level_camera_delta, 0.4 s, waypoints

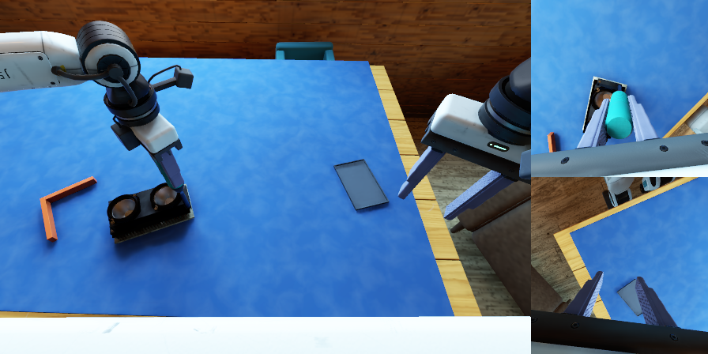R 260 360 199, 0 100 0, -85 0 53, 60. L -196 440 303, 0 100 -1, 70 0 -72, 33. Base. Head 0 56. Camera 605, 0 83 56, 100 0 0

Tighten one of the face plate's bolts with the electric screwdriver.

R499500500501500500500 L500500500501500499467 B500500501
